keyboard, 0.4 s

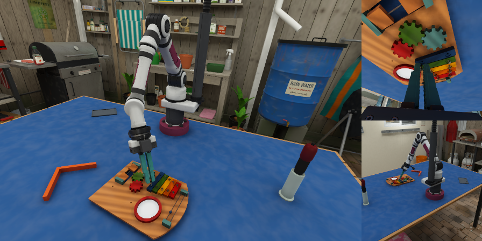R -73 429 403, 24 89 -38, 85 -1 53, 6. Camera 485, 3 46 89, 100 -7 0

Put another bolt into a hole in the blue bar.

> d1 f3 x6
